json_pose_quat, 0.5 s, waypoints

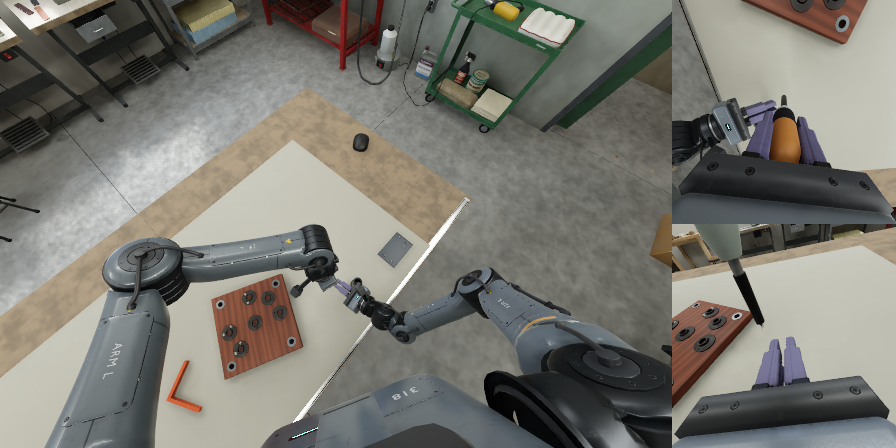R 304 -55 119, 74 52 -43, 57 -82 0, 9. L 323 -11 268, -1 0 -100, 98 21 -1, 31. Base. Camera 213 -17 1024, 34 -11 -93, -30 -95 0
{"right": {"position": [0.304, -0.055, 0.119], "rotation": [0.160, -0.806, -0.253, -0.510], "gripper": 0.009}, "left": {"position": [0.323, -0.011, 0.268], "rotation": [0.005, -0.629, -0.777, 0.004], "gripper": 0.031}, "base": [0.000, 0.000, 0.000]}

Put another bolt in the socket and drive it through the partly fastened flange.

{"right": {"position": [0.329, -0.210, 0.112], "rotation": [0.083, -0.916, -0.290, -0.263], "gripper": 0.010}, "left": {"position": [0.320, 0.142, 0.241], "rotation": [0.033, -0.628, -0.776, 0.045], "gripper": 0.000}}
